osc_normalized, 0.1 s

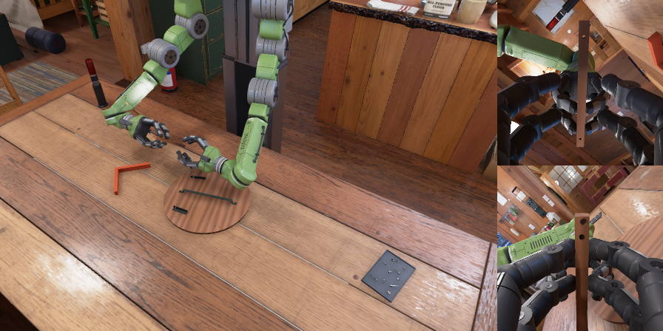R 463 -8 931, 2 100 1, 73 -1 -69, 5, tips 18 -8 146, 18 12 146, -18 12 146, -18 -9 146. L 419 58 886, -1 -100 1, 71 -1 -70, 34, tips 18 25 146, 18 -24 147, -18 -25 147, -18 25 147. Base. Camera 1112 807 1710, -61 -42 -68, -56 83 0

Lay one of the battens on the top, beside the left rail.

[0.000, 0.000, 0.000, 0.000, 0.000, 0.000, 1.00, 0.000, 0.000, 0.000, 0.000, 0.000, 0.000, 0.000, 0.000, 0.000, 0.000, 0.000, 0.000, 0.000, -0.006, -0.002, 0.000, 0.000, 0.000, 0.47, 0.000, 0.000, 0.000, 0.000, 0.000, 0.000, 0.000, 0.000, 0.000, 0.000, 0.000, 0.000, 0.000, 0.000, 0.000]
